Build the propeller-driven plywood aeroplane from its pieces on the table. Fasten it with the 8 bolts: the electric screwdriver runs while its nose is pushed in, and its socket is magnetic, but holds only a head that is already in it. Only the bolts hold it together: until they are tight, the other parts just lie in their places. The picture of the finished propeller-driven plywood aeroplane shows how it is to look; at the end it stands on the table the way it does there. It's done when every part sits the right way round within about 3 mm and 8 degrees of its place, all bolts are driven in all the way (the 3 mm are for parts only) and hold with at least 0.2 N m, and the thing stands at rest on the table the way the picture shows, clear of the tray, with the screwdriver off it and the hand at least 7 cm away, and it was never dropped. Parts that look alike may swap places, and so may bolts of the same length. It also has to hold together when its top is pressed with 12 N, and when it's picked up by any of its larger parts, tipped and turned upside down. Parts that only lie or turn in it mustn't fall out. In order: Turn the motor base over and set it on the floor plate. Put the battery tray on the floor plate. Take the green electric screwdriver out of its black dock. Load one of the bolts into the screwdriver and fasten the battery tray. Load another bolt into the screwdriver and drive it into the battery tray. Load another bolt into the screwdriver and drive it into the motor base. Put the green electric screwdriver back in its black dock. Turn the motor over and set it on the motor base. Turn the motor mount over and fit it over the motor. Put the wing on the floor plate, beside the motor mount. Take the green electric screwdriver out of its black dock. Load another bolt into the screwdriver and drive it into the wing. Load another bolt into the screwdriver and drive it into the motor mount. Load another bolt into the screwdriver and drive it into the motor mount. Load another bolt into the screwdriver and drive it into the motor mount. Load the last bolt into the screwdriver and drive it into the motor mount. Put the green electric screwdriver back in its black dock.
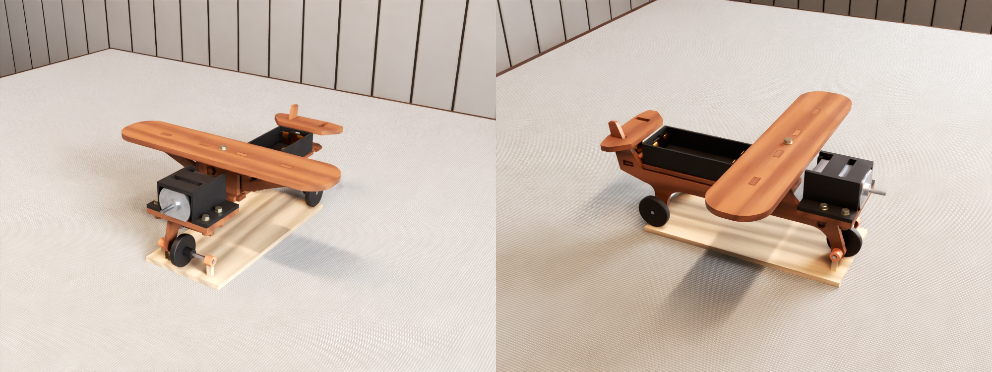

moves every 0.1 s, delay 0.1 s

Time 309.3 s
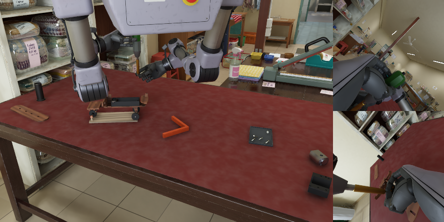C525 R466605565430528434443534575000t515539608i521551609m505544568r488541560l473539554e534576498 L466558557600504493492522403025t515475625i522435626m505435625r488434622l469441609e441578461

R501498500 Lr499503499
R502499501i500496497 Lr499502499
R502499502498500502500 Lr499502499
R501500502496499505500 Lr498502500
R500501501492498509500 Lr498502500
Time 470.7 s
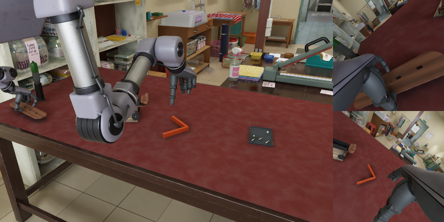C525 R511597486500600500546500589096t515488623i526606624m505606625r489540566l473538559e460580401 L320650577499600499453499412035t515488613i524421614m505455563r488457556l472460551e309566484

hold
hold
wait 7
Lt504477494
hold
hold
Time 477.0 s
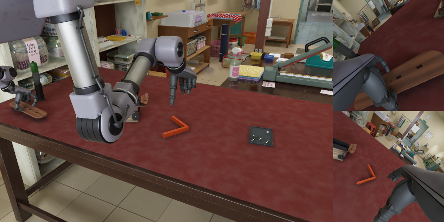C525 R511598486500600500546500589096t515488623i526606624m505606625r489540566l473538559e460580401 L321650577500600499453499412035t516488613i524421614m505455563r488457556l472459550e309566484

L511493498500503500500
L517488497500504500500
L521486497500505500500
L523485498500506500500
L525485498500506500500
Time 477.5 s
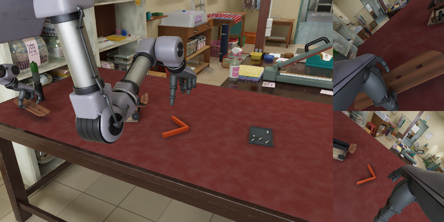C525 R511598486500600500546500589096t515488623i526606624m505606625r489540566l473538559e460580401 L328645576500600500448500415035t516488613i524421614m505455563r488457556l472459550e308566482

L525487497500506500500
L526488497500506500500
L526489497499506500500t504477494
L527488498499507499500
L527488498500507499500
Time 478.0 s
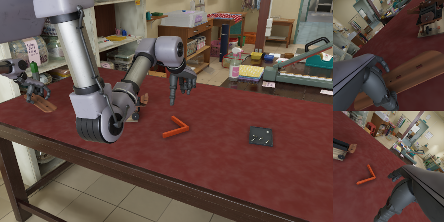C525 R511598486500600500546500589096t515488623i526606624m505606625r489540566l473538559e460580401 L342638574499600499438499422035t517488613i524421614m505455563r488457556l472459550e312569480

L527489497500506500500
L528490497500506500500
L528489497500507500500
L527489497500507500500
L527490496499507500500
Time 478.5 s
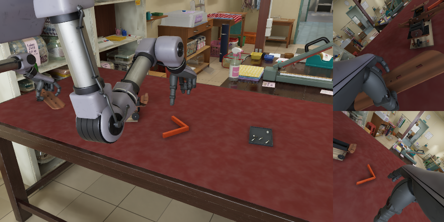C525 R511598486500600500546500589096t515488623i526606624m505606625r489540566l473538559e460580402 L356633573499600500429499430035t517488613i524421614m505455563r488457556l472459550e319571480

L528490496499506499500
L528490496500506499500
L528490496500507500500
L528491497500507500500
L528491497500507500500
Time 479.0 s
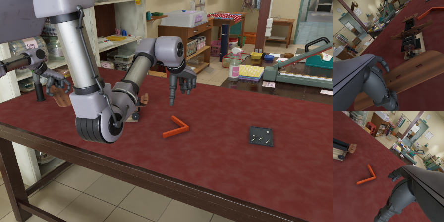C525 R511598486500600500546500589096t515488623i526606624m505606625r489540566l473538559e460580402 L371628571500600499421499439035t517488613i524421614m505455563r488457556l472459550e328574481

L526491497500507500500
L527491496499506500500
L528491497499506500500
L528491497500507500500
L528491497500507500500
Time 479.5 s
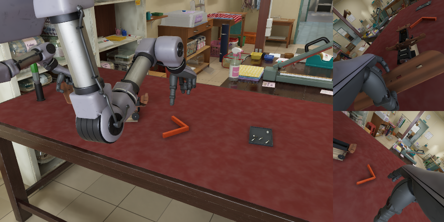C525 R511598486500600500546500589096t515488623i526606624m505606625r489540566l473538559e460580402 L385623569499600499414499448035t517488613i524421614m505455563r488457556l472459550e339576482

L527492497500507500500
L528492497499507499500t502476494
L528492497500507500500
L528492497500506500500
L530493496500506500500
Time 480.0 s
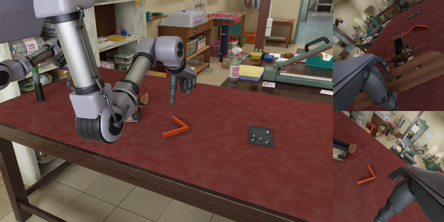C525 R511598486500600500546500589096t515488623i526606624m505606625r489540566l473538559e460580402 L399619568500600499409499459035t516488613i524421614m505455563r488457556l472459550e352575484

L529494497500507500500
L529495497500507500500t504477494
L528495497500507500500
L529497496499507500500
L529498496500507500500
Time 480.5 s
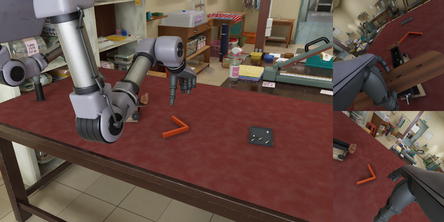C525 R511598486500600500546500589096t515488623i526606624m505606625r489540566l473538559e460580402 L412617566499600499405499469035t517488613i524421614m505455563r488457556l472459550e362574486

L528499496500507500500
L527502496500506500500
L521507497500505500500
L513515498
L505519499
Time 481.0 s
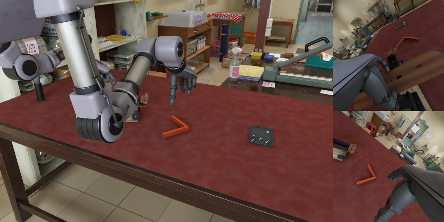C525 R512597486500600500546500589096t515488623i526606624m505606625r489540566l473538559e460580402 L425620564499600499402499480035t517488613i524421614m505455563r488457556l472459550e374570488

L502518499
L501511500500500499500
L500505500
Lt502476494i498521493
hold
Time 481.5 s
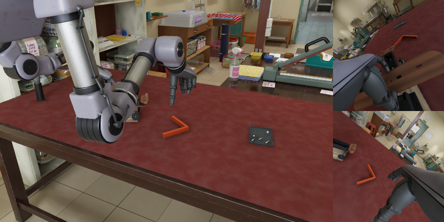C525 R511598486500600500546500589096t515488623i526606624m505606625r489540566l473538559e460580401 L426625564500600498402499480035t517488613i524421614m505455563r488457556l472459550e374570488

hold
hold
Li498522492
Lt504477494
hold
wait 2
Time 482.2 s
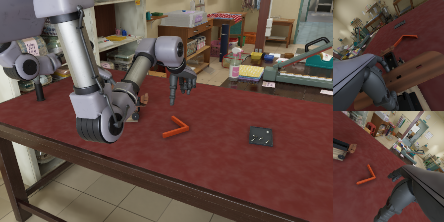C525 R511598486500600500546500589096t515488623i526606624m505606625r489540566l473538559e460580401 L426625564500600499402499480035t516488613i524421614m505455563r488457556l472459550e374570488

hold
Lt503477494
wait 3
L500500501500501500500
L499500502499502499500
L498500503498502499500
hold
hold
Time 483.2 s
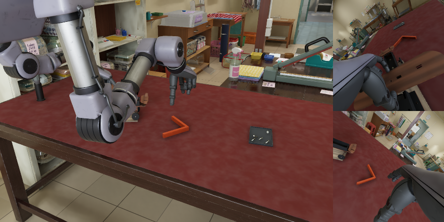C525 R511598486500600500546500589096t515488623i526606624m505606625r489540566l473538559e460580401 L425625565500600497402500482035t516488613i524421614m505455563r488457556l472459550e373569490

hold
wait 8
L500500500
L500501500500501501500
L500502500
L500502500
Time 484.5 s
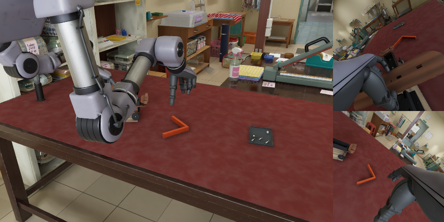C525 R511598486500600500546500589096t515488623i526606624m505606625r489540566l473538559e460580401 L425625565500600497402500482035t516488613i524421614m505455563r488457556l472459550e373569490

hold
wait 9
L500501500
L500502500
L501504500
L500505500
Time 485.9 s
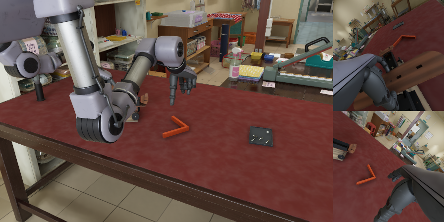C525 R511598486500600500546500589096t515488623i526606624m505606625r489540566l473538559e460580401 L426627565500600497401499483035t516488613i524421614m505455563r488457556l472459550e373569491

L500503500t502477494
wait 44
Lt502478495i498521493
L500502500t501489498i499510497
Lt500500501i500500501
Lt500501501i500499501
Lt500501502i500499502
Lt500501502i500498502
Lt500502503i500498504
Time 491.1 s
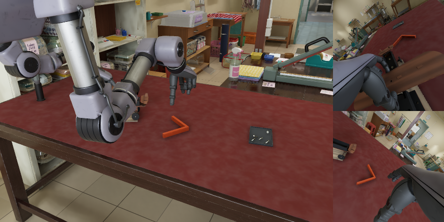C525 R511598486500600500546500589096t515488623i526606624m505606625r489540566l473538559e460580401 L426627565500600497401499483037t517489614i524419616m505455563r488457556l472459550e374568491

Lt500504506i500495507
Lt500504506i500496507
Li500498503
Lt499501502m500501503r500501503l500501502
L500493500t499500500i500500499m500501507r500502506l500501504
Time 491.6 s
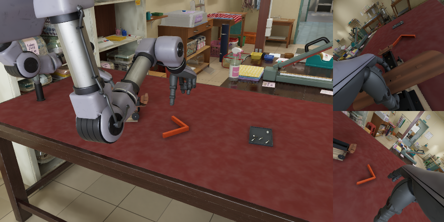C525 R511598486500600500546500589096t515488623i526606624m505606625r489540566l473538559e460580401 L426627565500600497401499483044t516494621i524414623m505455563r488457556l472459550e373568491

L499482500i500500499m500502507r500502506l500501504
L500471500499499499500m500500506r500501505l500501505
L499466499498499498500m500500505r500500504l500501504
L495469497494497495500r500500503l500501504
L489478495489494492500l500501502
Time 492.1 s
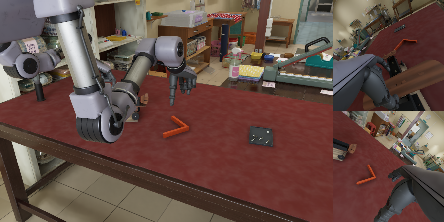C525 R512597486500600500546500589096t515488623i526606624m505606625r489540566l473538559e460580401 L425616564502600495402501482043t516494621i524414622m505457573r489460565l473461557e373569490

L483485492483490487500
L478488489478488483500
L475488487476487481500l500500501
L475489487475486480500
L475489486475485479500
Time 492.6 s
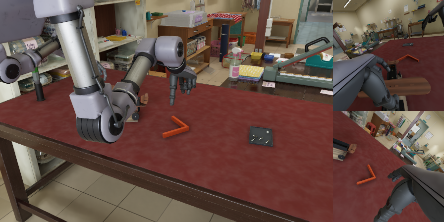C525 R511598486500600500546500589096t515488623i526606624m505606625r489540566l473538559e461580401 L416607558534587464411517458043t515494621i524414622m505457574r489460566l473462560e350573491

L475489484475485479500
L474490482475486479500
L474491483474486479500
L474491484474485479500
L474491485475485479500
